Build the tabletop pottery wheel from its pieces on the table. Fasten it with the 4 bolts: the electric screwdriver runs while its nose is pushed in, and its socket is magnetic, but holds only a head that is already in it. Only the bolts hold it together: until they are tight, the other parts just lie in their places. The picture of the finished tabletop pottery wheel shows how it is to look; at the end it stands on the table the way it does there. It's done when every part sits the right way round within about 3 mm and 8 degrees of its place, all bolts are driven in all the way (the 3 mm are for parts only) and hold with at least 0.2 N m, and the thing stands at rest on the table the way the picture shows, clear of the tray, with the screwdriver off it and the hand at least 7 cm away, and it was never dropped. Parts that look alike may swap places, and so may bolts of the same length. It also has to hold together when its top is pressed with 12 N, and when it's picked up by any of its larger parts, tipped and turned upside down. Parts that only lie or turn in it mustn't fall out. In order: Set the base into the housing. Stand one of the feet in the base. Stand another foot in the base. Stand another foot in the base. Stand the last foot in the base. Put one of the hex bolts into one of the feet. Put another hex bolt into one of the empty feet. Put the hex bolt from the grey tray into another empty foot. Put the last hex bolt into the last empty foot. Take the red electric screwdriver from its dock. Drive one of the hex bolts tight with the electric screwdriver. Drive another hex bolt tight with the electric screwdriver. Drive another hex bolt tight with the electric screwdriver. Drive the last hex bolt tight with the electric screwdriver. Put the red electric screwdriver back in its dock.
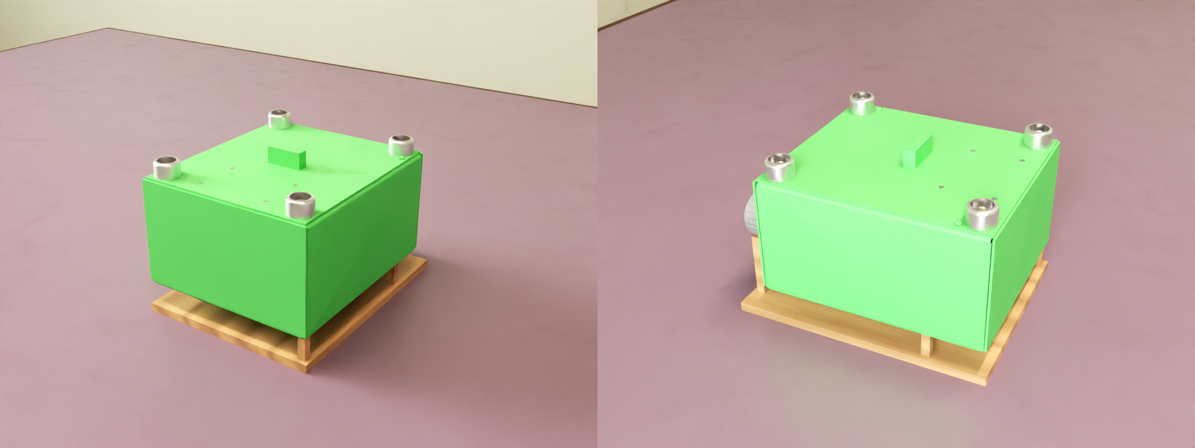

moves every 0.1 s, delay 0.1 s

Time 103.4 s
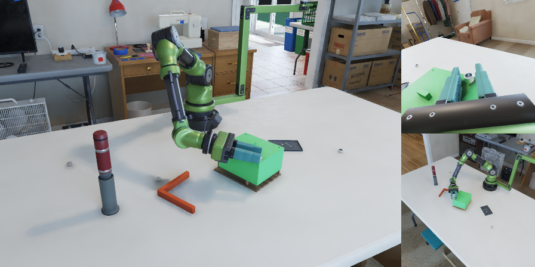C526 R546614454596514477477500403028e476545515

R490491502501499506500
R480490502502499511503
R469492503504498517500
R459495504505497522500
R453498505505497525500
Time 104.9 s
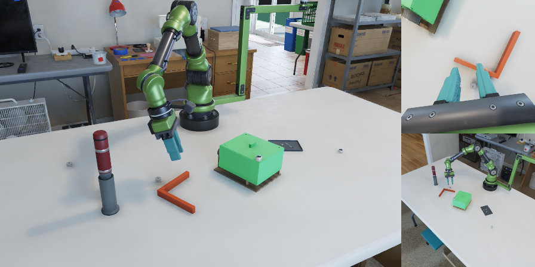C526 R484621462525597497491500400031e490527528

R479525503501498516500
R489518502501499510500
R495510501
R498505501500500501500
hold
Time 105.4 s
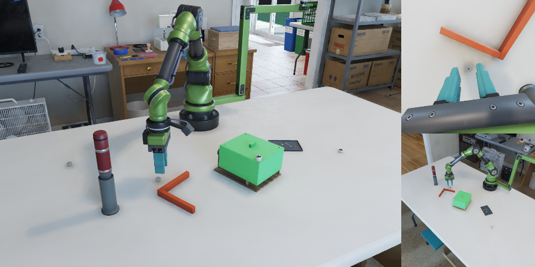C526 R474633463501600500493500400031e494530524

hold
hold
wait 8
R500502500
R500505500
R501509500
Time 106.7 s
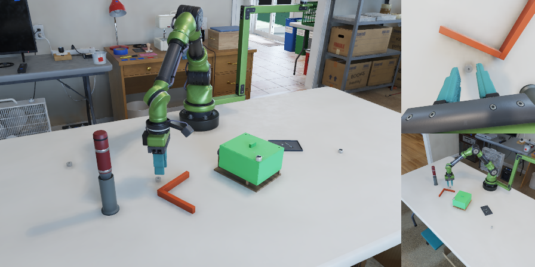C526 R474634463501600500493500400031e494530523

R501512500
R501515500
R500515500
R499512500
R499509500
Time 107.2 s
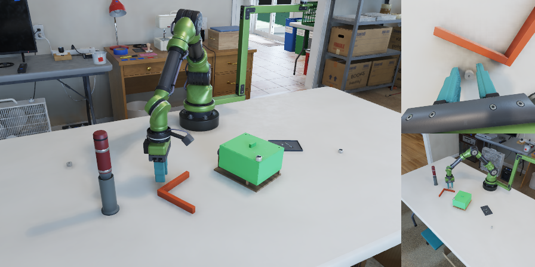C526 R474641464501600500493500400031e493534520

R500506500
R500504500
hold
hold
R500500500500500500468
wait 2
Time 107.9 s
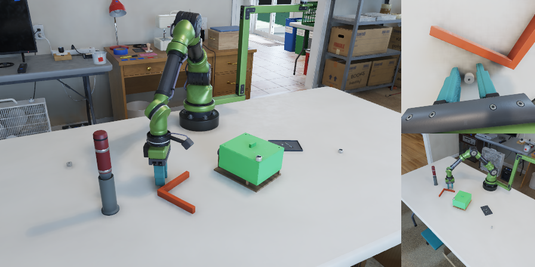C526 R474643464501600500493500400031e493535519

hold
hold
hold
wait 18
R500497499
R501494499
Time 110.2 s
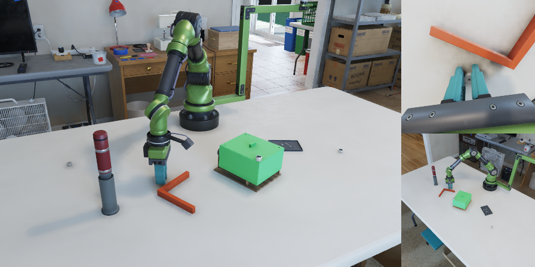C526 R474643464501600500493500400017e493534519

R503487500500499496500
R506480502500498491500
R511474503499498484500
R516471505499497479500e476492516
R521470506500496476500
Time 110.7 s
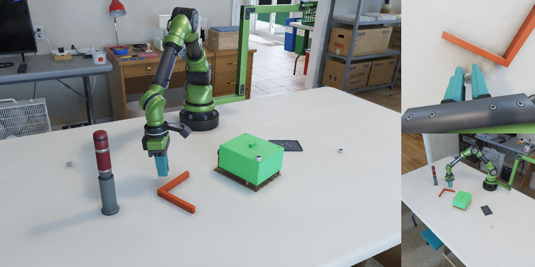C526 R478633464518598499496500400017e486530525

R526470507500496474500
R529473507500496472500
R531476508501496472500e488504500
R533480508501496473500e495506495
R534482508501496473500
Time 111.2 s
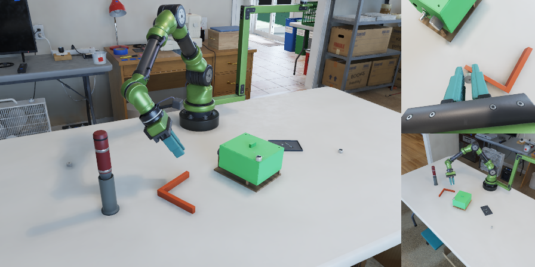C526 R493618468562578502503500400017e479531528

R535486509502496473500e495510490
R535489509503496473500
R536492510503496473500e493516486
R536495511503496474500e496518484
R535497510503496474500
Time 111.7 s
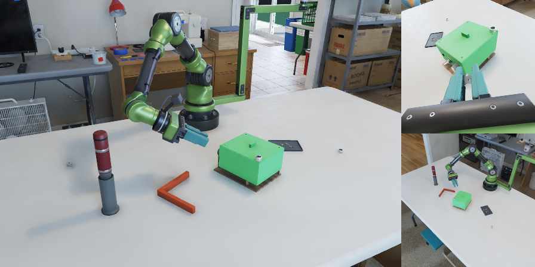C526 R510612473590542509510500401017e476536523

R533500509503497475500
R527502507503498480500
R520504505502498486500
R511505503501498492500
R505505501
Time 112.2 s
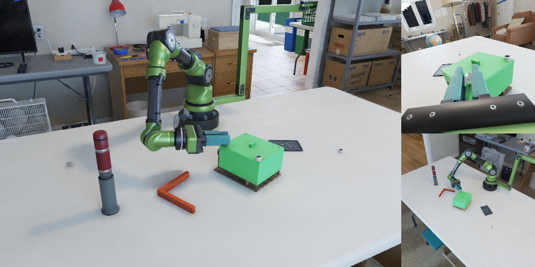C526 R527612477599501516516500401017e471550514

R502503500500500499500
hold
hold
hold
hold
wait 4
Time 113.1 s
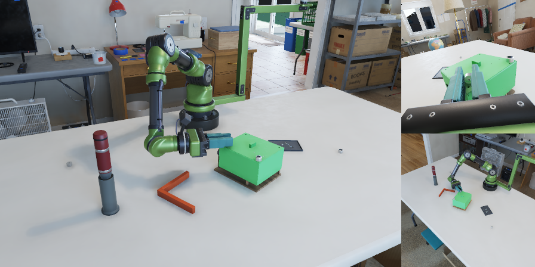C526 R527613477599499516516499401017e471551513

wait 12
R500501500500500501515
R500501500500500501509
hold
hold
hold
R500500500500500501500
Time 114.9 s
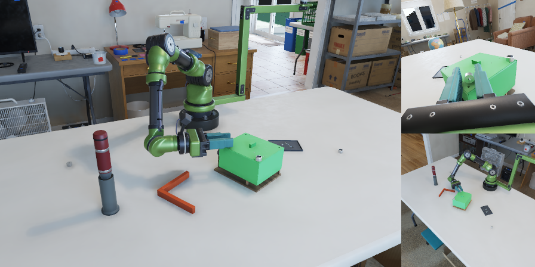C526 R527613477599500516516500401026e472550513

R500500500499500504500
R501500500498500509500
R502500500498500515500
R502500500497500519500
R502500499496500522500
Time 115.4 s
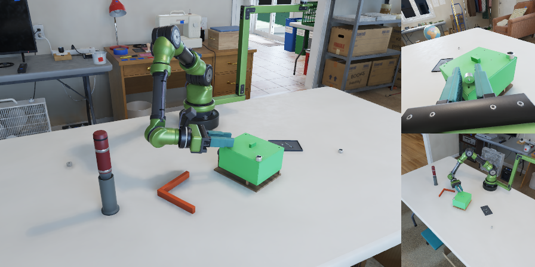C526 R528614477596521516516500401026e479541517

R501501499496500524500
R501502500496500525500
R501502501496500525500
R501502500496500525500
R501502500496500525500
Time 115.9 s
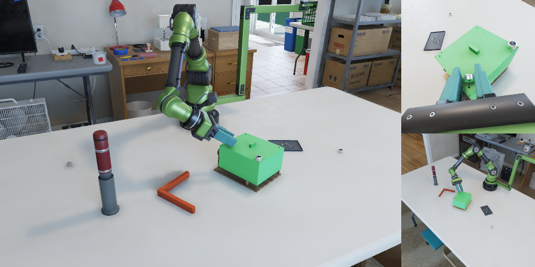C526 R529614477577563513516500401026e494527528

R501502500496500525500
R501502500496500525500
R500502500496500525500
R500502501495500525500
R500503501495500525500
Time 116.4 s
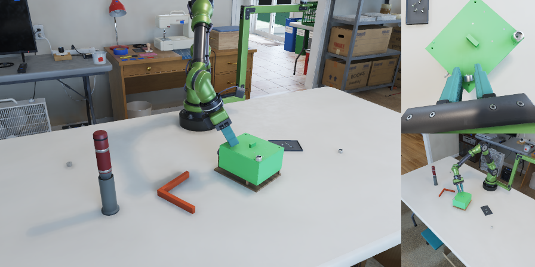C526 R529616477543590507516500401026e504521536

R500503500496500525500
R500502499496500524500
R500501499496500523500
R499501500496500521500
R499501500497501516500
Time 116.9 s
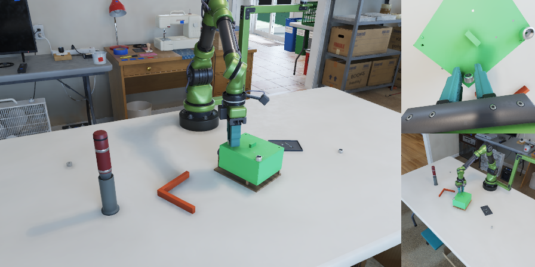C526 R529617477500600500517500401026e514519542

R500501500498501510500
R500501500499500505500
hold
hold
hold
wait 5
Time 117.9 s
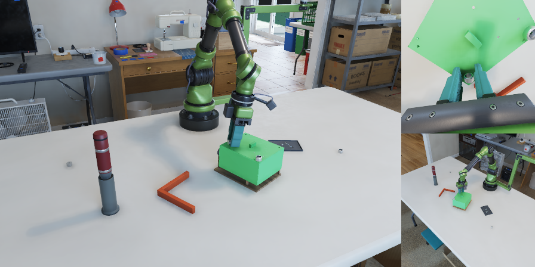C526 R529617477486599497517499401026e519520543

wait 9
R501500500
R502499500501500500474
hold
hold
hold
hold
hold
hold
hold
hold
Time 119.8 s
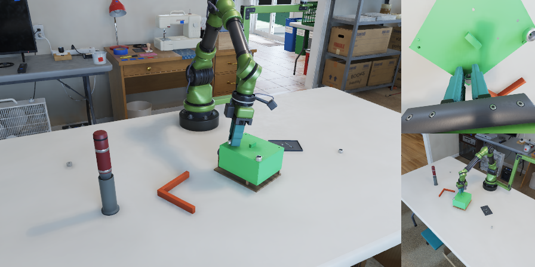C526 R529617477486599498517500401017e519520543

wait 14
R500499500500500498500
R500497500501500494500
R500495500502500489500
R500495501503500483500
R499496501504500478500
R499495501505500475500
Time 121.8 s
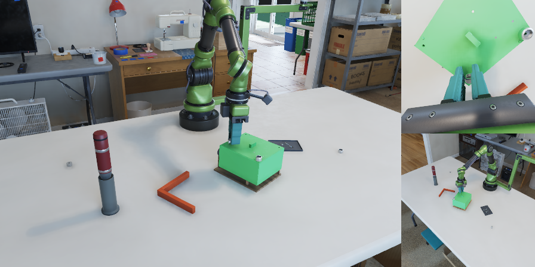C526 R529615477507600501517500401017e512519543

R498495500505500473500
R498497500504500473500
R497498500504500473500
R497498501504500474500
R497497500504500474500
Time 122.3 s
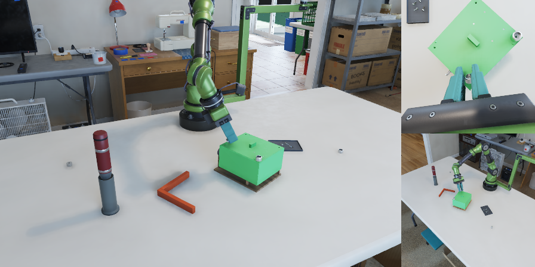C526 R528613477550586508516500401017e504520537

R496497500505500473500
R495498500505499473500
R495498500504499474500
R495498500504500474500
R495499499504501475500
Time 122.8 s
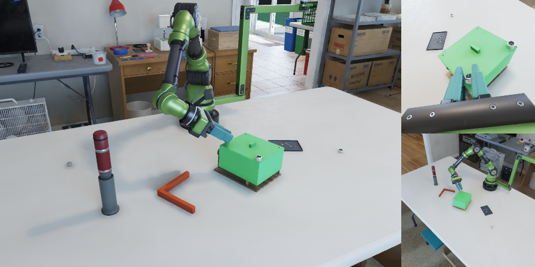C526 R525611477587547515517500401017e487532523

R496501499504500477500
R497503500503500482500
R498505501502500488500
R499505501501500494500
R500504500
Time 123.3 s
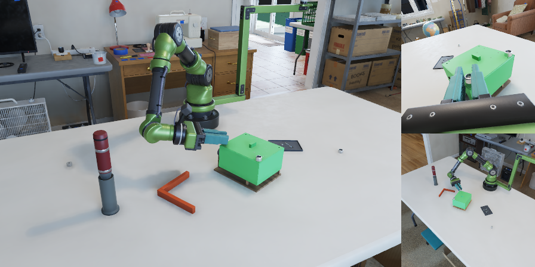C526 R524613477598514516516500401017e476544516

hold
R500502499
hold
hold
hold
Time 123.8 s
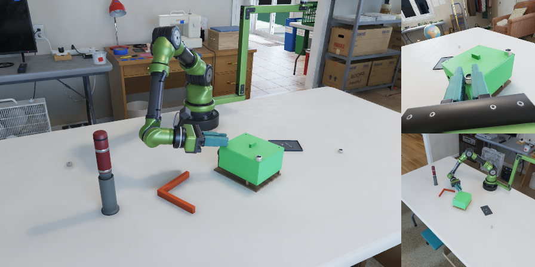C526 R524614477598514516516500401017e476545515

R500500501
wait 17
R500501500500500500514
R500501500500500500511
hold
hold
hold
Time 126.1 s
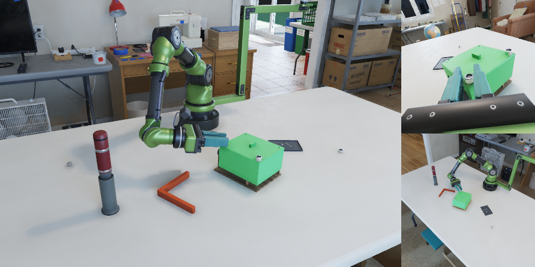C526 R524614477598514516516500401029e476545515

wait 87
R500499500
R500497500
R502494500500499501500
R508491499500498503500
R517489499499497506500
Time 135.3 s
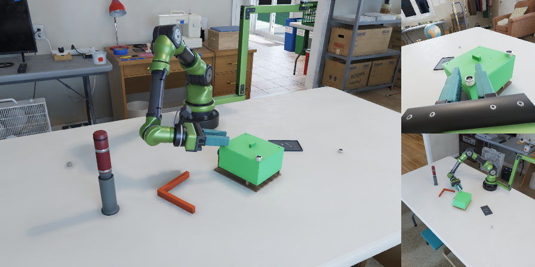C526 R525611477597516517518500402028e478543516

R528490500498495510500
R537492501497492513504
R543494503496491514500
R546497504495491515500
R547499506494491516500
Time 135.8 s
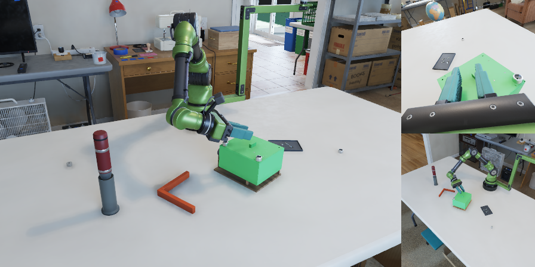C526 R543608478589536528530500405028e491535519

R547499507494491515500
R546500508494492515500
R545502509493492515500
R545503511493491514500
R545504512492491513500
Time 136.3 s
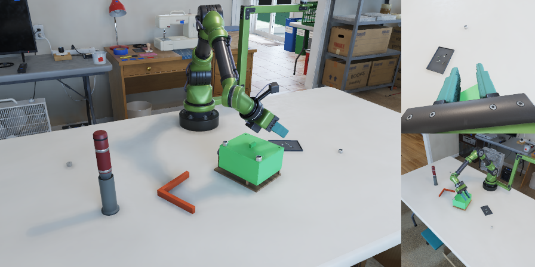C526 R568608482569563535546500411032e510530524

R544506514492491513500
R543508516491492513500
R542508517491492513500
R541507518491491512500
R540508518490491512500
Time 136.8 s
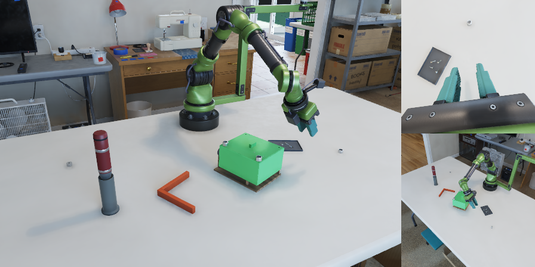C526 R594612492542585533562500421032e530531531

R540509518490492512500
R539511519490492511500
R538513521489491510500
R536516521488491510500
R534518522488492510500
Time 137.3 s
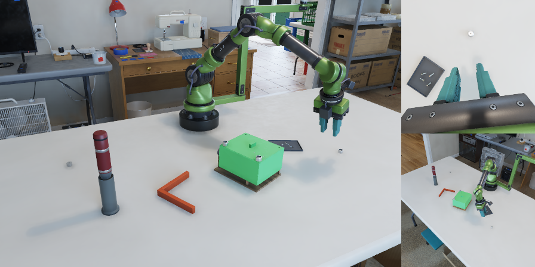C526 R616619502518597519574500433032e548538538

R532520522488492510500
R530522521489492509500
R524523518491493507500
R517520513493495505500
R509514507495497503500
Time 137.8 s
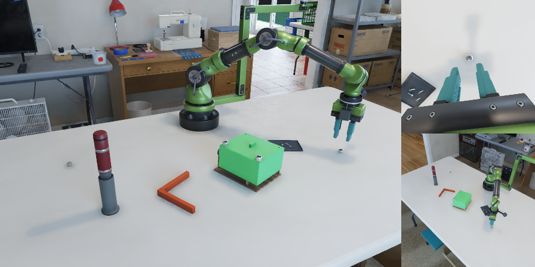C526 R630630512501600502582501443032e564551547

R504509503
hold
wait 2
R500500500
hold
hold
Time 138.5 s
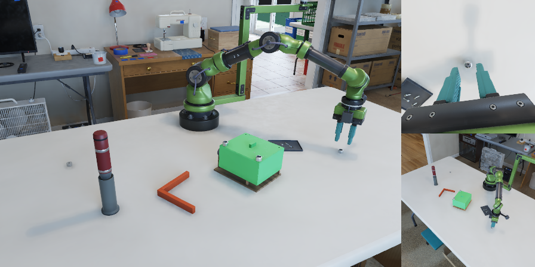C526 R631633513500600500583500444032e565552547

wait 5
R500502500
R500504501
R500508501
R500512501
R500514501
R500515500
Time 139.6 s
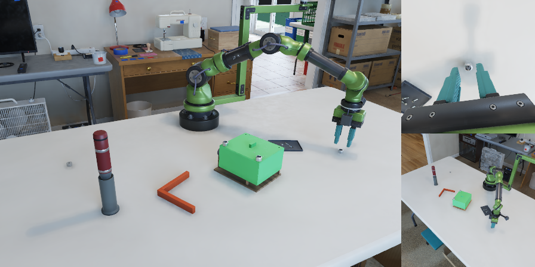C526 R631637514500600500583500444032e566554547

R500513500
R500510500
R500506500
R500504500
hold
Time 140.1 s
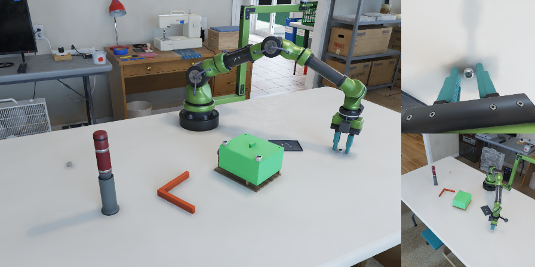C526 R631642514500600500583500444032e567556547

R500501500
R500500500500499500468
hold
hold
hold
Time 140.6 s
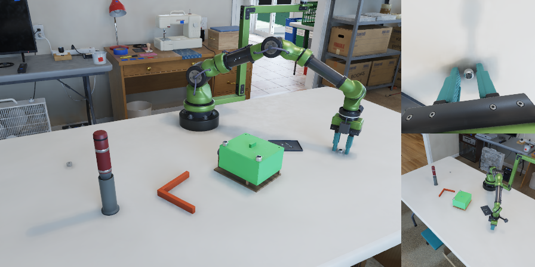C526 R631643514500600500583500444026e567556547

hold
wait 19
R500499500
R500497500
R498492499
R494484497500498500500
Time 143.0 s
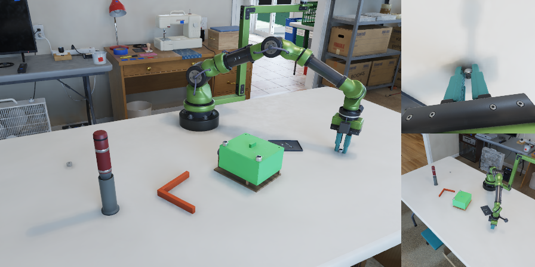C526 R631642514500600500583500445017e566555547

R487476493500496500500
R480470487500494500500
R473468482500493500500
R467469480500492501500
R463472479500491501500
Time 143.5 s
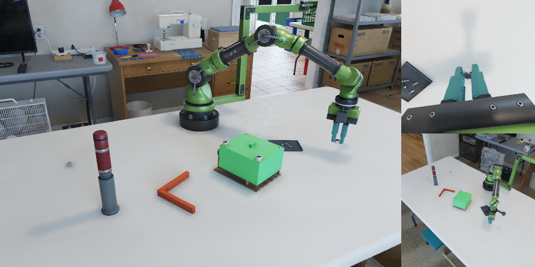C526 R622629508501600500588499452017e559545546

R461477479500491501500
R459481478500491501500
R457485475500491500500
R456488473500491500500
R456492474500491501500
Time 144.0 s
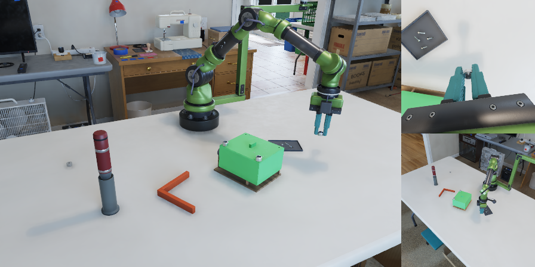C526 R600617496500600500595499467017e545532543

R457495474500491501500
R456497473500491500500
R455499473500492500500
R458501475500492501500
R464503478500493501500
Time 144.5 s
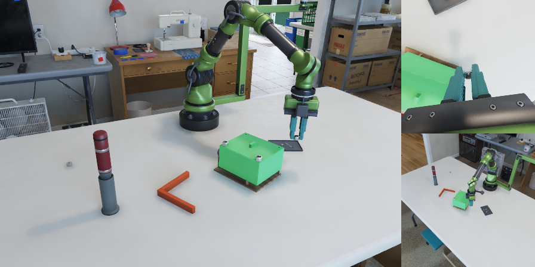C526 R576614482501600500599499484017e533527539

R473505485500495500500
R483505491500496500500
R493504496
R498504499
hold
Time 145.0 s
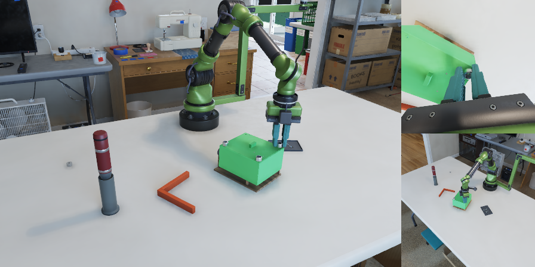C526 R563616474500600500600500493017e528527536

R500502501
hold
hold
R500500500
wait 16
R501501500
R501501501500500500514
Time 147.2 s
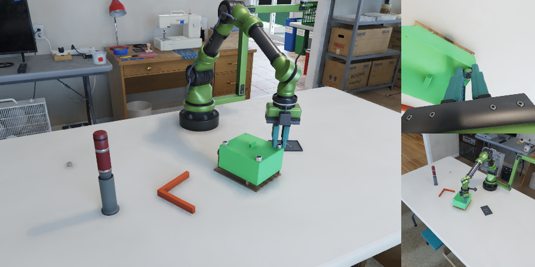C526 R563617475500600500600500493017e528527535

R501501501500500500511
hold
hold
R500500500
hold
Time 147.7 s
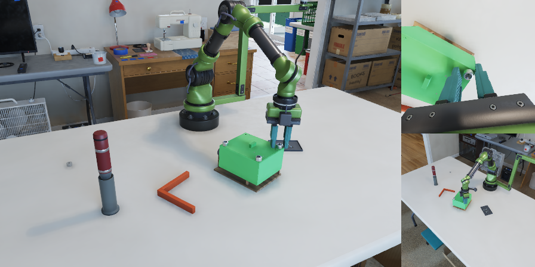C526 R564618475500600500600500493028e528527536

hold
hold
hold
hold
hold
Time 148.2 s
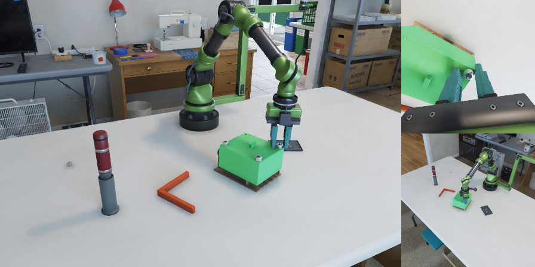C526 R564617475500600500600500493028e528527536

hold
hold
hold
hold
hold
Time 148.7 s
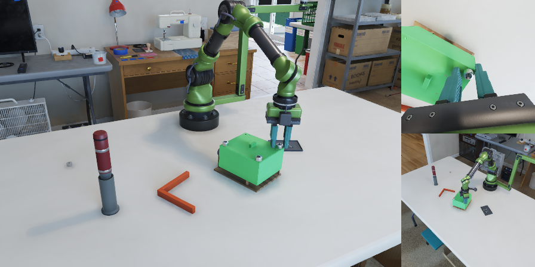C526 R564617475500600500600500493028e528527536

hold
hold
hold
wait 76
R500499500
R500497500
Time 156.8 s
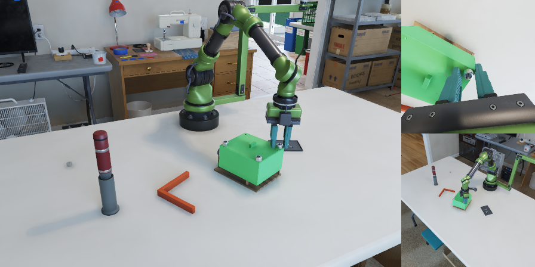C526 R564617475500600500600500493028e528527536

R498493498500501500500
R492489494500503500500
R483486488500505500500
R472487481500508500500
R463490476500511500500
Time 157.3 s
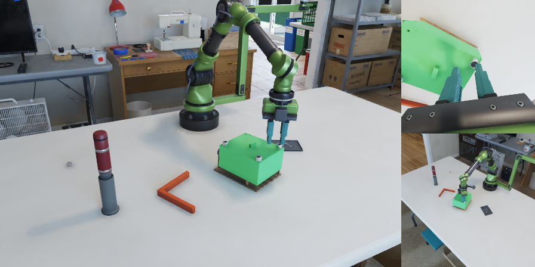C526 R556612470500600500599500485028e525526535

R458495474500512500500
R455498474500513500504
R453498476500513500500
R452498478500513500500
R451499480500513500500
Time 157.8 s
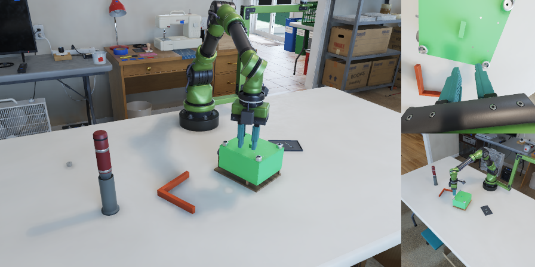C526 R532610456500600500592500462032e518528529

R450499483499512500500
R449500485499512500500
R449501486500513500500
R449501489500513500500
R448501493500513500500
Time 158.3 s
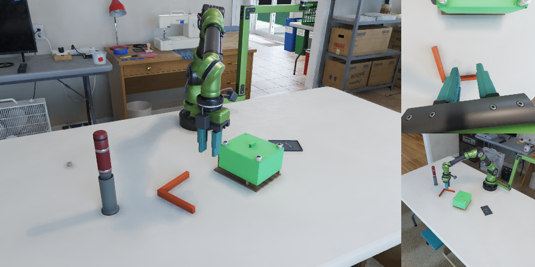C526 R507610449501600500582499443032e512530524

R448502496500513500500
R447503499500513501500
R447503501500512501500
R446503503500512500500
R446503506500513500500
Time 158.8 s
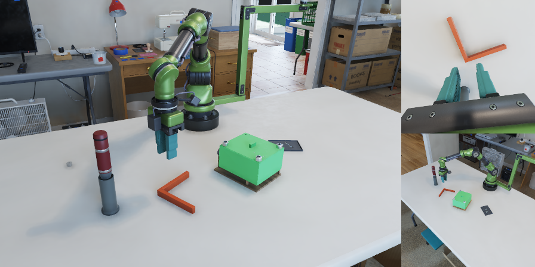C526 R475611448500600500564500423032e499534519

R447503508500513500500
R447504510500512500500
R447505512500512500500
R449505516500513501500
R451506519500513501500
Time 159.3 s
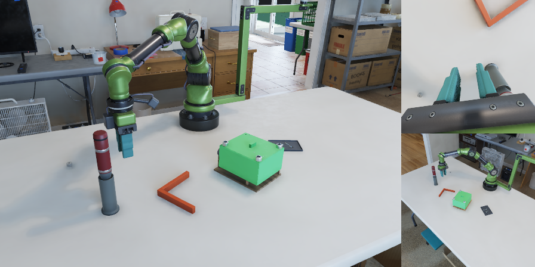C526 R448613454501600500546500411032e489537518

R452506520500513500500
R452506521500513500500
R453507524500513500500
R454508526500513501500
R456511528500513501500
